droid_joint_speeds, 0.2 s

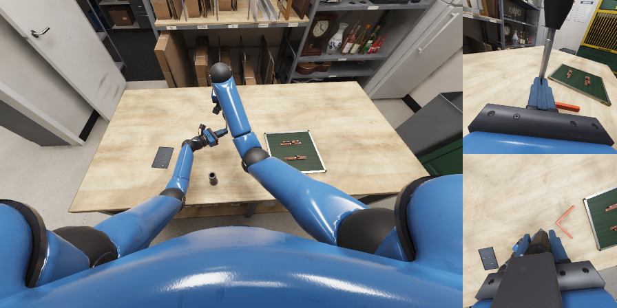R joints -23 47 80 -11 -109 27, 678 -8 308, 34 -6 -94, -17 -99 0, 37. L joints -3 22 57 90 -57 81, 668 -1 140, 50 -86 -11, -87 -50 0, 2. Torso joints 678. Base. Camera 99 -4 829, 52 -3 -86, -6 -100 0

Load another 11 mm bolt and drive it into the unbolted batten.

[0.00, 0.00, 0.00, 0.00, 0.00, 0.00, 0.71, 0.00, 0.01, -0.01, -0.01, 0.00, 0.01, 0.86, 0.000, 0.000, 0.000, 0.00]
